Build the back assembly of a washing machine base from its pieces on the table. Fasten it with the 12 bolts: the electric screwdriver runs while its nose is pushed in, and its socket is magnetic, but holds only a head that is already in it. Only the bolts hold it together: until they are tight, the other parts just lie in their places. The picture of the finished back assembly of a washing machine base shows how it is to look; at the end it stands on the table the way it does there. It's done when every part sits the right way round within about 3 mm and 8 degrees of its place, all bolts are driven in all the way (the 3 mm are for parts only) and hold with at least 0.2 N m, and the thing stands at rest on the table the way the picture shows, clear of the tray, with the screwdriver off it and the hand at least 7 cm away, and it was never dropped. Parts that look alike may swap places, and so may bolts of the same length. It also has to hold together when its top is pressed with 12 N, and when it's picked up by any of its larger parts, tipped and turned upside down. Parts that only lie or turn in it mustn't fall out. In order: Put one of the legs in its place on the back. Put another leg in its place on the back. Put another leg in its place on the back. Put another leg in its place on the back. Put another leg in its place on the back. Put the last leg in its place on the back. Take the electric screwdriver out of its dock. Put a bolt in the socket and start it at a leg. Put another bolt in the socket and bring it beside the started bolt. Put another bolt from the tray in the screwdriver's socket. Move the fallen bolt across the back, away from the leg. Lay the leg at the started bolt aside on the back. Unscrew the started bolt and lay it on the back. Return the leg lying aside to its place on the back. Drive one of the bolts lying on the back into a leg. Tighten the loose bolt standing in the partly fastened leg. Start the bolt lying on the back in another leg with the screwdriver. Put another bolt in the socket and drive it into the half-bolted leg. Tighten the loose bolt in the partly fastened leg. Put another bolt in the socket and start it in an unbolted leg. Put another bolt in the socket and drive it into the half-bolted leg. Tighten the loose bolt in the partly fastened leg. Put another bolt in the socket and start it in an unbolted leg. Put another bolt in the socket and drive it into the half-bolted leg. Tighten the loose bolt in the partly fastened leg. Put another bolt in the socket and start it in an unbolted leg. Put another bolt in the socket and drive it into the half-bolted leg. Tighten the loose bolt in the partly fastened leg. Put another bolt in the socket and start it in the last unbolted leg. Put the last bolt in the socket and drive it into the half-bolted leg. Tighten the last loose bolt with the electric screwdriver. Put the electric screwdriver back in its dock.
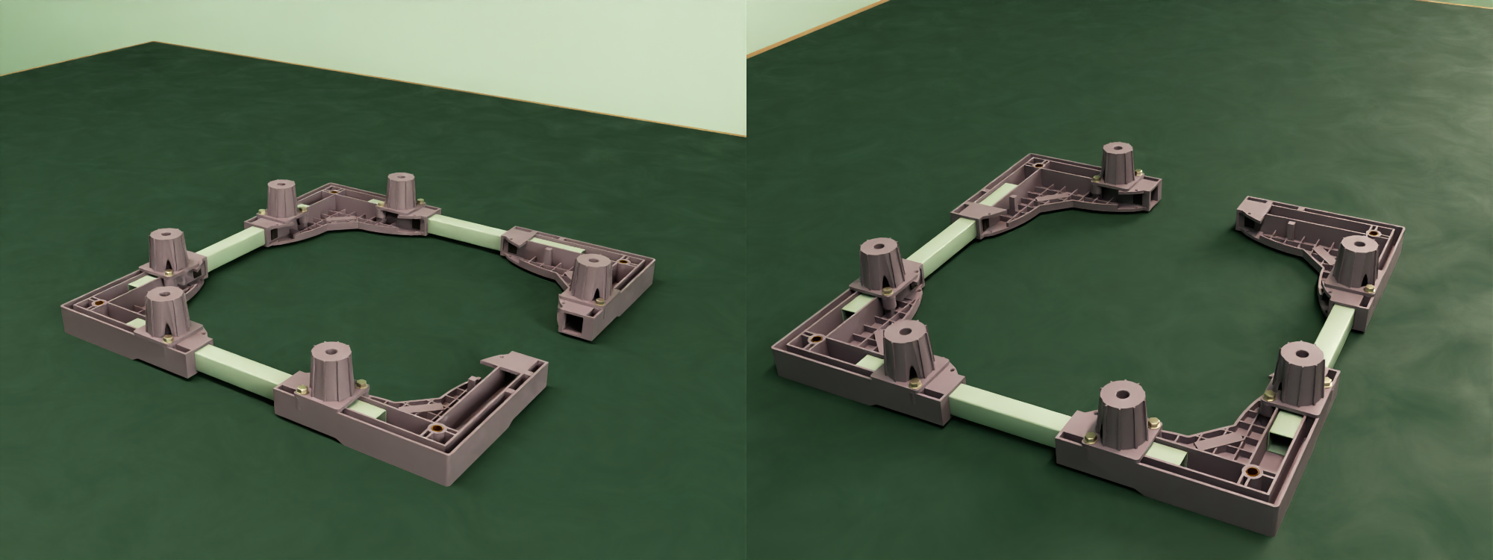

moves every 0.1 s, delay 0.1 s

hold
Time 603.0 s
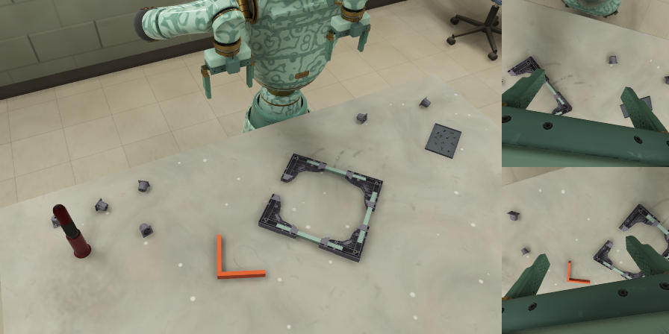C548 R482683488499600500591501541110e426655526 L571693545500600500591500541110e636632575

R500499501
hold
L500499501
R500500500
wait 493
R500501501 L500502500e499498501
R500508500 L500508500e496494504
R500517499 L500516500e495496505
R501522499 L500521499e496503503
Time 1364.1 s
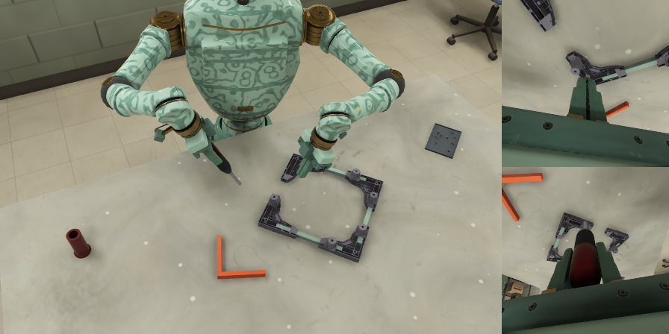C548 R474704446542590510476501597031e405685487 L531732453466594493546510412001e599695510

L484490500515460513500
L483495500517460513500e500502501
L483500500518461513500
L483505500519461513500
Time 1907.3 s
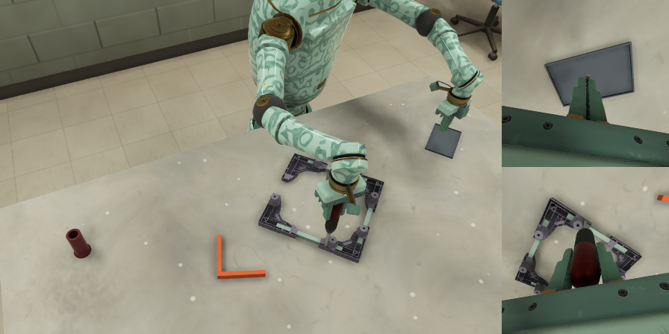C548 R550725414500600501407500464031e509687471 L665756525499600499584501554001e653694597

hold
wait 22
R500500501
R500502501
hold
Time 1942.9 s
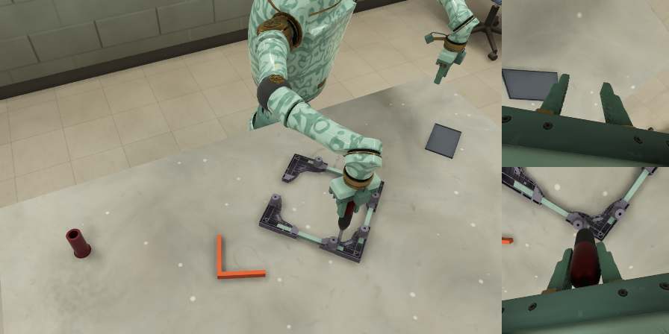C548 R559724415500600500594500535031e512671471 L668734568499600499563501578046e669681641

hold
hold
hold
hold
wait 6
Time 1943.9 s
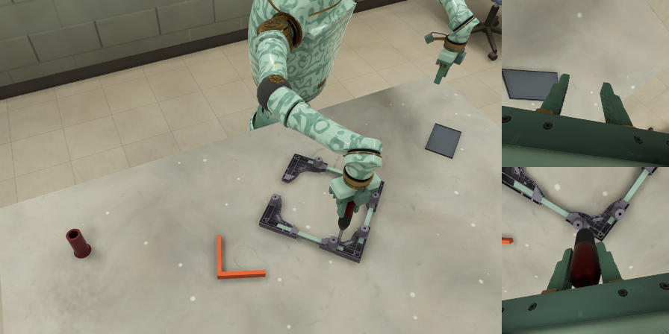C548 R559724415500600500594500535031e512671471 L668734568499600499563501578046e669681641

hold
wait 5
R499498502
R499498503
R499499503
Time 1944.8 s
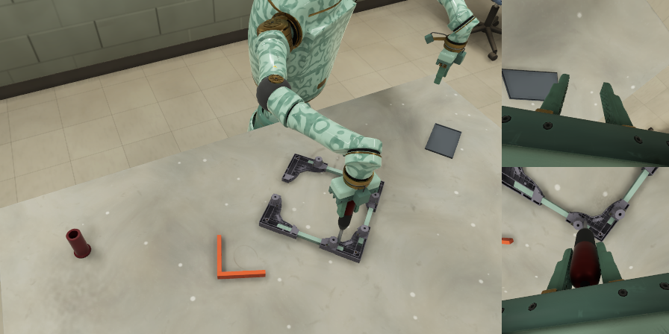C548 R559724416500600500594500535031e511671471 L668734568499600499563501578046e669681641

R499499503
hold
hold
hold
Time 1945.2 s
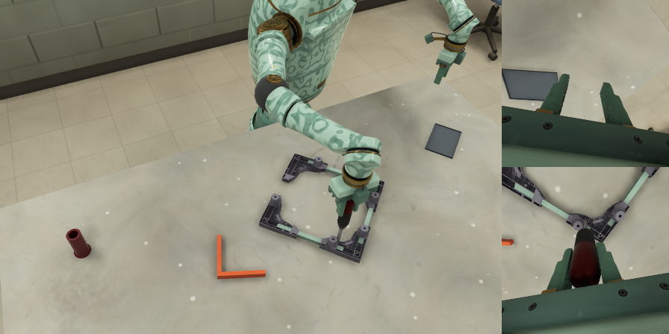C548 R559724416500600500594500535031e510671471 L668734568499600499563501578046e669681641

hold
hold
hold
hold
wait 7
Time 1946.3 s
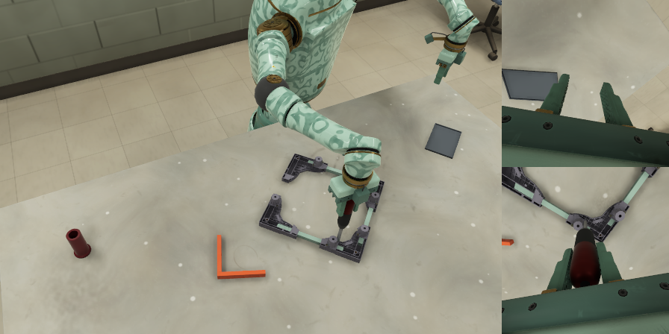C548 R559724416500600500594500535031e510671471 L668734568499600499563501578046e669681641

hold
hold
hold
hold
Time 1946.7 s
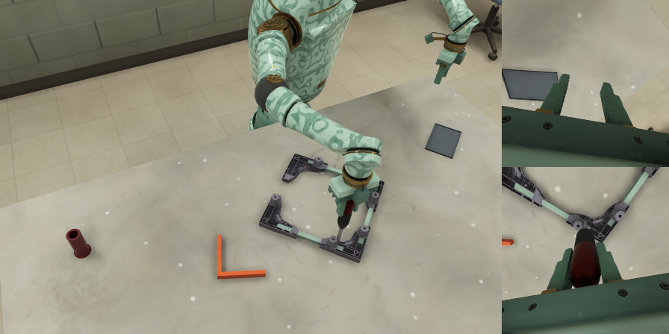C548 R559724416500600500594500535031e510671471 L668734568499600499563501578046e669681641

hold
hold
hold
hold
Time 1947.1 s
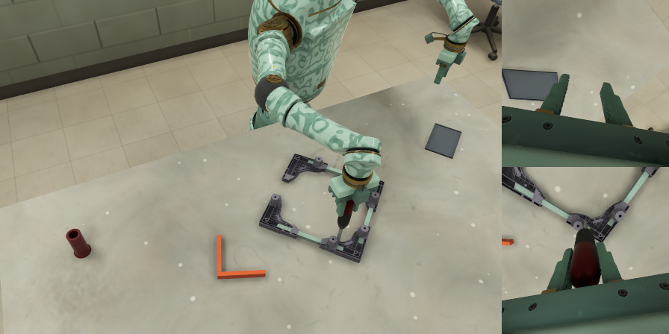C548 R559724416500600500594500535031e510671471 L668734568499600499563501578046e669681641

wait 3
R499499501
hold
R500499500
R501499500
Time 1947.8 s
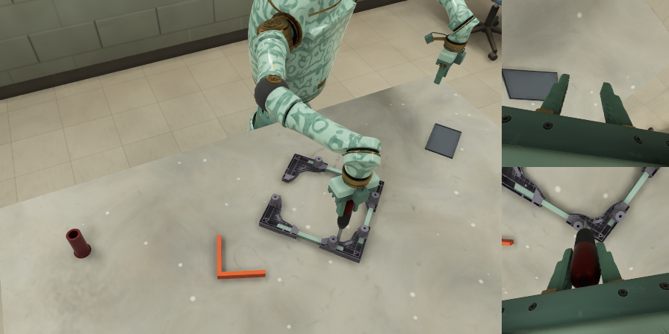C548 R559724416500600500594500535031e510671471 L668734568499600499563501578046e669681641

R501499501
R500499502
R499499502
R499499501
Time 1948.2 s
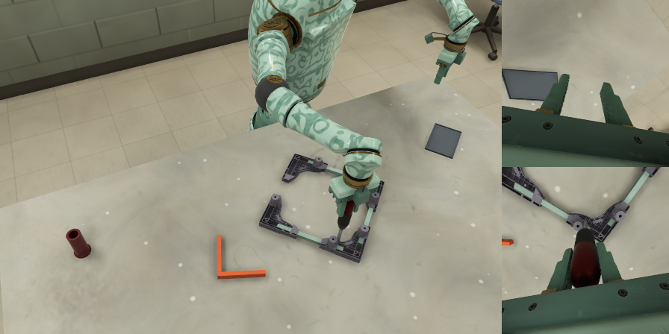C548 R559725416499600499594501535031e510672471 L668734568499600499563501578046e669681641

R499499500
hold
R500500500
hold
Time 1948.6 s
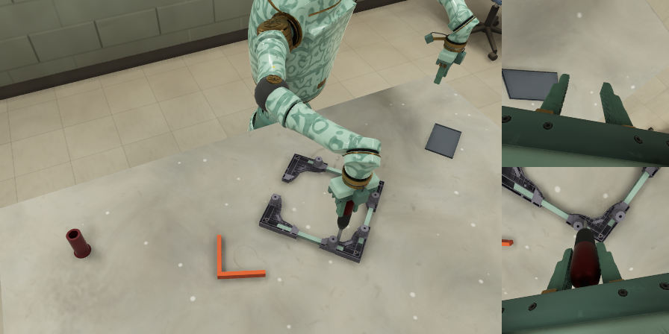C548 R559725416500600500594500535031e510672471 L668734568499600499563501578046e669681641

R500499501
hold
hold
R499499500
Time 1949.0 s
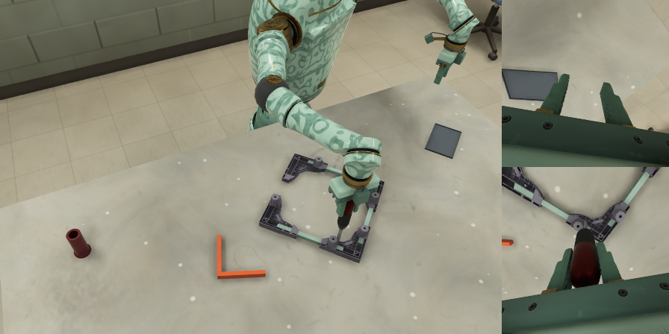C548 R559725416500600499594501535031e510672471 L668734568499600499563501578046e669681641

R498499500
hold
hold
R500498500
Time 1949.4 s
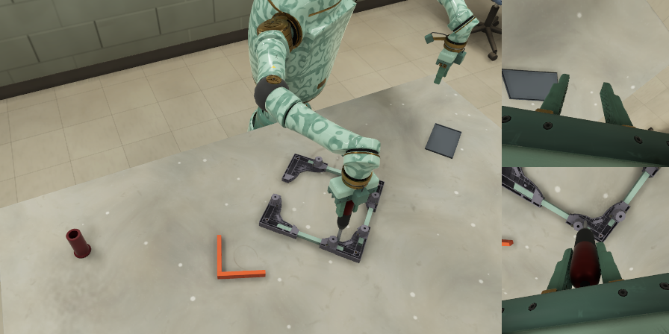C548 R559725416500600500594500535031e510672471 L668734568499600499563501578046e669681641

R501498501
hold
R500499502
hold
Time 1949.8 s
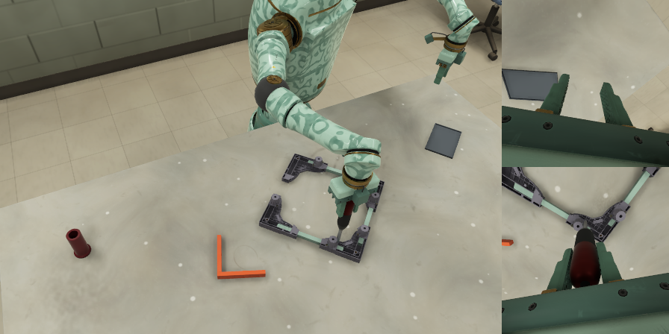C548 R559725416500600499594501535031e510672471 L668734568499600499563501578046e669681641

R499499501
R499499500
hold
hold
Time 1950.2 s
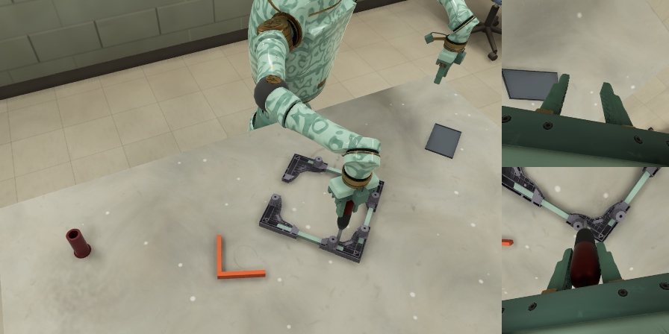C548 R559725416500600499594500535031e510672471 L668734568499600499563501578046e669681641

hold
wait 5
Re501531498
hold
hold
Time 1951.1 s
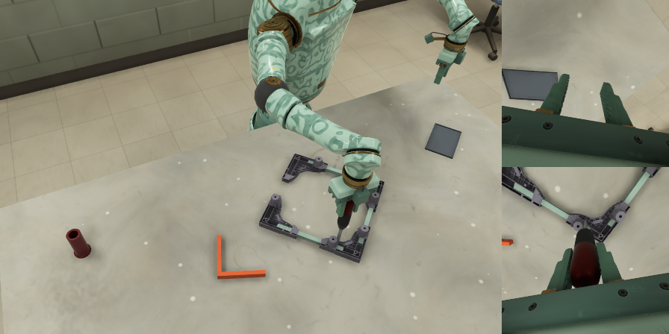C548 R559725416499600499593501536031e510675470 L668734568499600499563501578046e669681641

hold
L499499501
R500499501
hold
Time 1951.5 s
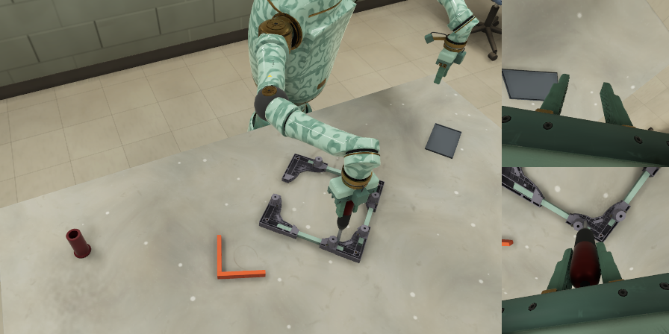C548 R559725416500600499594500535031e510680470 L668734568499600499563501578046e669681641

hold
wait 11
R499500501
R499502501
R499503501
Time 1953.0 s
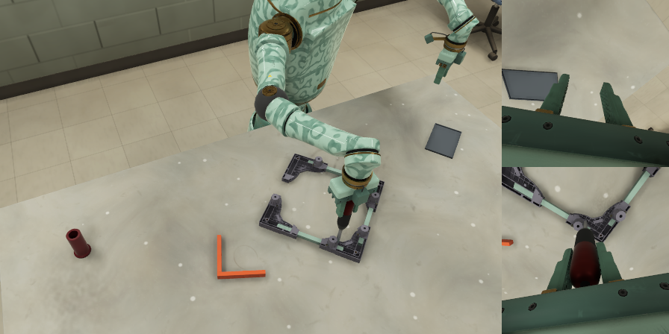C548 R559725416500600499594500535031e510680470 L668734568499600499563501578046e669681641

R500504501
R500504500
R500504500
hold
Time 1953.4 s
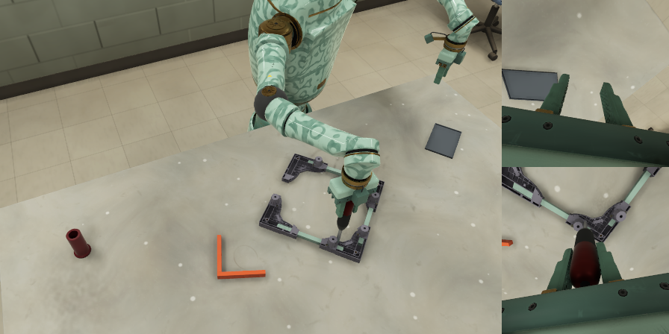C548 R559726416500600499594500535031e510680470 L668734568499600499563501578046e669681641

R499503501
hold
hold
hold
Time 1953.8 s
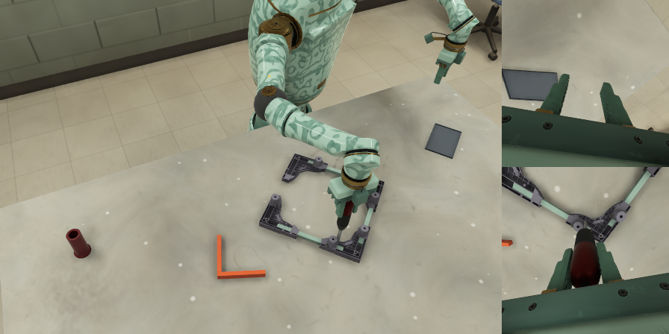C548 R559726416500600499594500535031e510680470 L668734568499600499563501578046e669681641

hold
R500503500
hold
R500504500
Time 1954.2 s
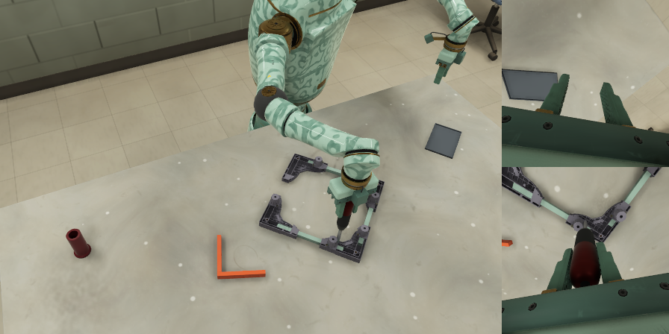C548 R559726416500600499594500535031e510680470 L668734568499600499563501578046e669681641

hold
hold
hold
hold
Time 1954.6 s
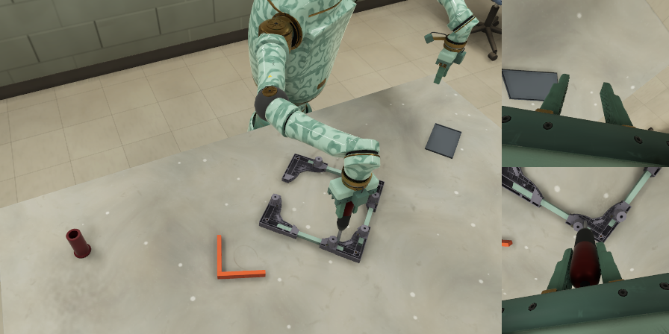C548 R559726416500600499594500535031e510680470 L668734568499600499563501578046e669681641

hold
hold
hold
hold
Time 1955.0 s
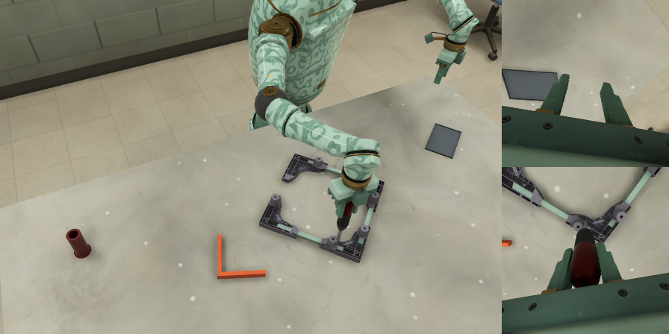C548 R559726416500600499594500535031e510680470 L668734568499600499563501578046e669681641

R500503501
hold
R499503501
hold
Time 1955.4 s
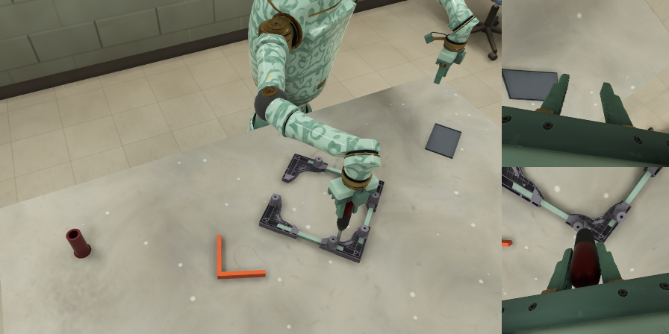C548 R559726416500600499594501535031e510680470 L668734568499600499563501578046e669681641

R499503500
hold
hold
hold
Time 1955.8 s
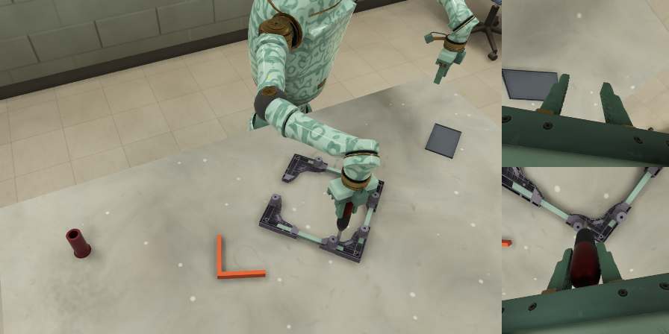C548 R559727416500600499593500536031e510680470 L668734568499600499563501578046e669681641

hold
R500504500
hold
hold
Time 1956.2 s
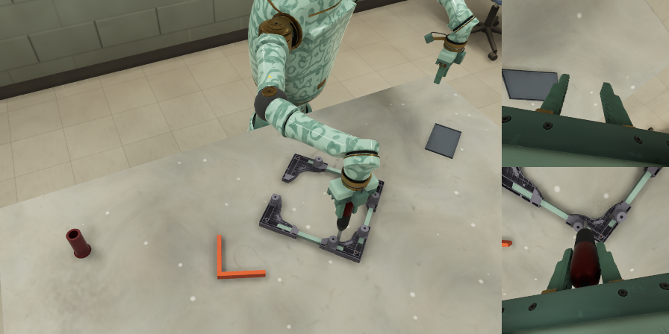C548 R559727416500600499594500535031e510680470 L668734568499600499563501578046e669681641

hold
hold
hold
hold
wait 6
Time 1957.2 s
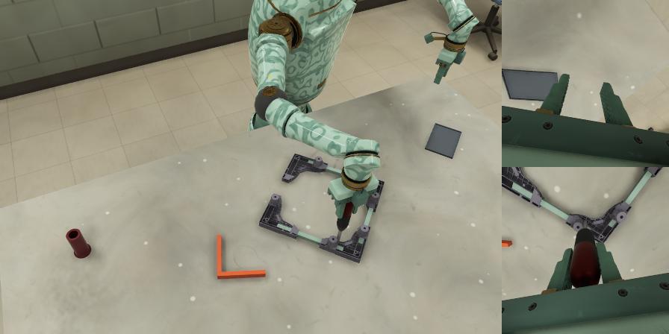C548 R559727416500600499594501535031e510680470 L668734568499600499563501578046e669681641

hold
hold
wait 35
R500501501
R501499502500500500500
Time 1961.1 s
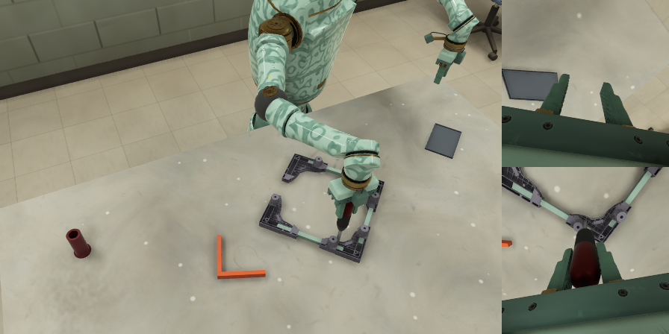C548 R559727416500600499594501535031e510680470 L668734568499600499563501578046e669681641

R505500503499500503500
R509501505498500507500
R513501507497500510500
R515502508496500511500
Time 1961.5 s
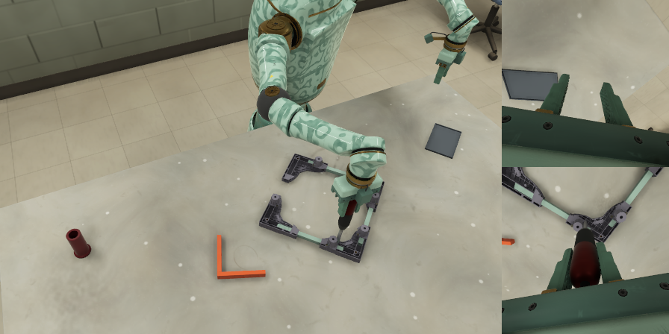C548 R561726417494600497593507535031e513680470 L668734568499600499563501578046e669681641

R515503508496500512500
R515504507496500512500
R515505507496500512500
R515506507496500512500
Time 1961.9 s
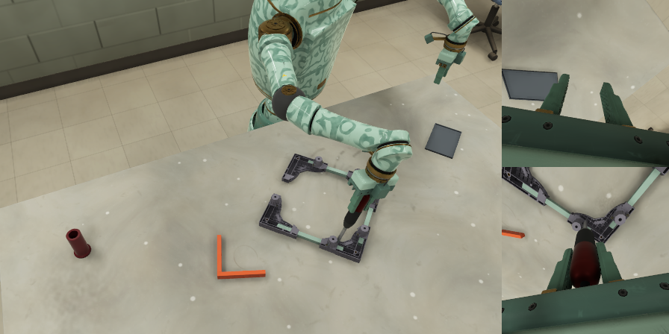C548 R568727420476596489590526534031e523679470 L668734568499600499563501578046e669681641

R512505506497500510500
R509504504498500507500
R505502503499500504500
R503499502
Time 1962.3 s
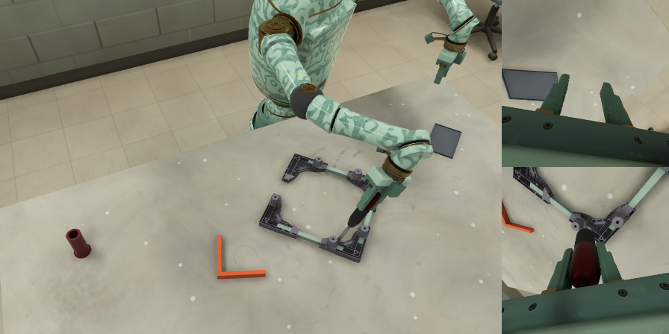C548 R573729422461591484585542532031e534679472 L668734568499600499563501578046e669681641

R501497501
R501495501
R501492501
R501490501500500499500
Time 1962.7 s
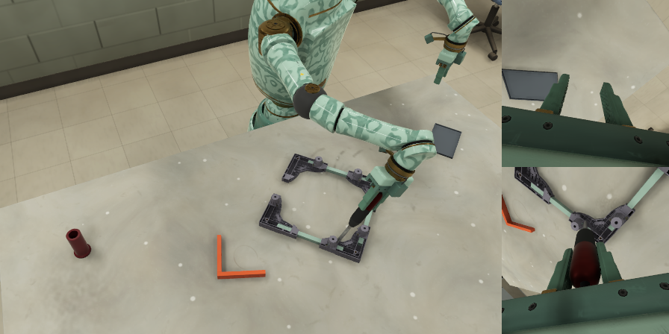C548 R574729422460590484584543532031e536679473 L668734568499600499563501578046e669681641

R498485500501500497500
R495481498502500496500
R495483498502500496500
R495488499
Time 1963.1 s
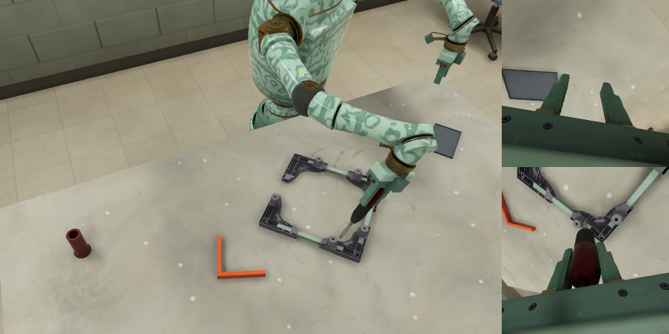C548 R574723422464592485586539533031e534676472 L668734568499600499563501578046e669681641

R491490497501500496500
R484488495503500493500
R474489491505500488500
R466492488506500485500
